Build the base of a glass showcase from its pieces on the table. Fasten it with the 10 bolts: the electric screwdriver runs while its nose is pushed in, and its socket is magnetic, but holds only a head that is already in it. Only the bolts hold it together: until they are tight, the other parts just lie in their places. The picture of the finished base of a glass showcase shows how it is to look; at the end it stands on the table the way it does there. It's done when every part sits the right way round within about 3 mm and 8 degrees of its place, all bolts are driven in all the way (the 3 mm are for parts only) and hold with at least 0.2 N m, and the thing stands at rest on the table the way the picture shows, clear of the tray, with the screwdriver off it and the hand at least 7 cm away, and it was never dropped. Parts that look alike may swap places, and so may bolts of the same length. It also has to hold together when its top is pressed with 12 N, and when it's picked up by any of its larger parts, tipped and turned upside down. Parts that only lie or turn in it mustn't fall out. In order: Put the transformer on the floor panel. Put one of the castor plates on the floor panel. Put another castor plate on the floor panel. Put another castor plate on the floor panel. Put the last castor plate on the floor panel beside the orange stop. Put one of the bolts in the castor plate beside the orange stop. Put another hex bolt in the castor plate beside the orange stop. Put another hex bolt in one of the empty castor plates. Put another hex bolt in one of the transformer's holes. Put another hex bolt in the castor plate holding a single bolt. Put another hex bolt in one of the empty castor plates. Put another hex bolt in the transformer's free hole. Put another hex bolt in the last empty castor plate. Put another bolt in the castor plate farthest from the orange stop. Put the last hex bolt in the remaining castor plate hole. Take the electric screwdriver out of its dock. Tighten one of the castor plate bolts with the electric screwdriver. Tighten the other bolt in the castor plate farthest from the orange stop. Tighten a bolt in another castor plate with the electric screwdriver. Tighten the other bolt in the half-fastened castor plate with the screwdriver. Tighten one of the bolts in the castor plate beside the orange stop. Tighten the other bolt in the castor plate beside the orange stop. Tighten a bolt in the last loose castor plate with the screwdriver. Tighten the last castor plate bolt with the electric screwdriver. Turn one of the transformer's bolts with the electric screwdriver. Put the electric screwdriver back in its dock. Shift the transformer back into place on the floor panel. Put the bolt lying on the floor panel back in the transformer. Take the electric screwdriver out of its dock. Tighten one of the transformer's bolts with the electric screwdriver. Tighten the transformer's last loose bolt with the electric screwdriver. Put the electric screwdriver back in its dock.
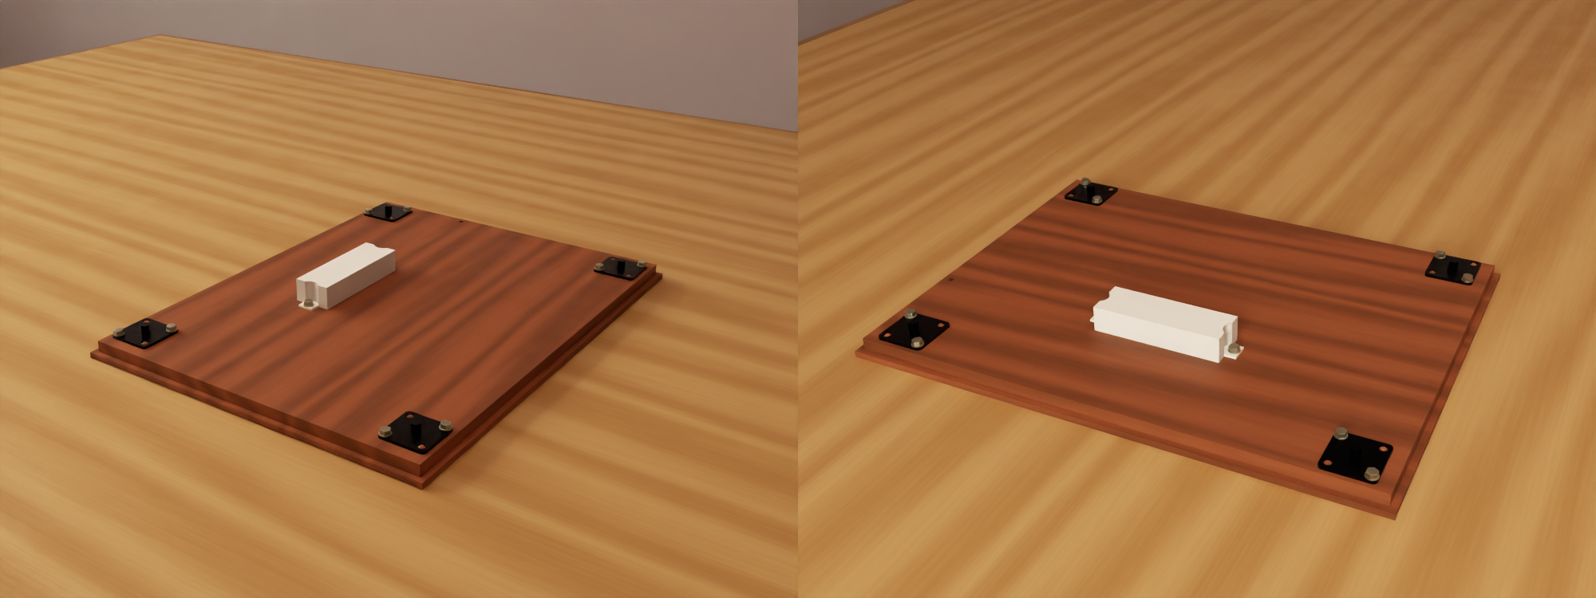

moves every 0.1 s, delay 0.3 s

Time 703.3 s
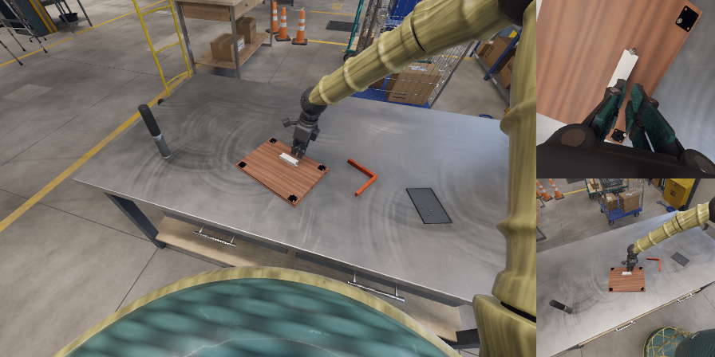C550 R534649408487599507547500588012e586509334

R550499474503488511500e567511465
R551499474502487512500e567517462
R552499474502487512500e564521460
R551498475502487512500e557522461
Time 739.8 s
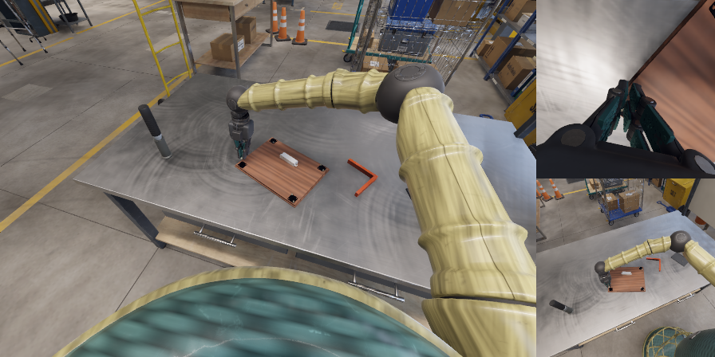C550 R476655414498600496595501469006e572558354

R500506499
R500505500
R500504500
R500504500
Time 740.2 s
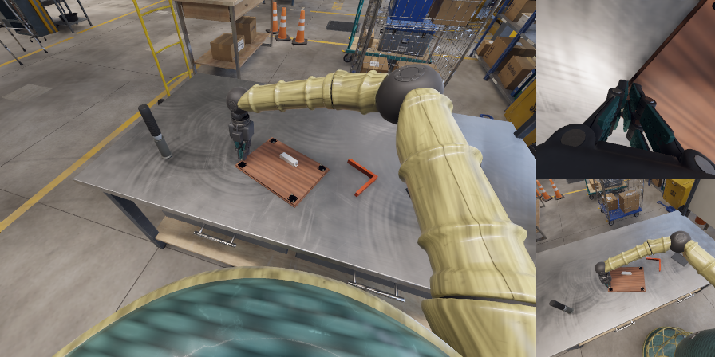C550 R476656413498600496595501469006e572559354

R500503500
hold
R500501499
hold
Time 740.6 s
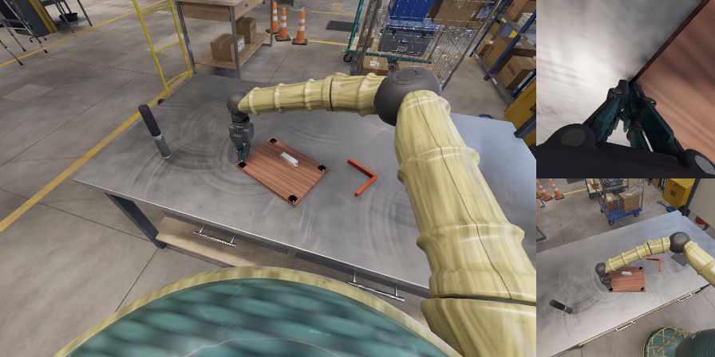C550 R476658413498600496595501469006e572560354

hold
hold
hold
hold
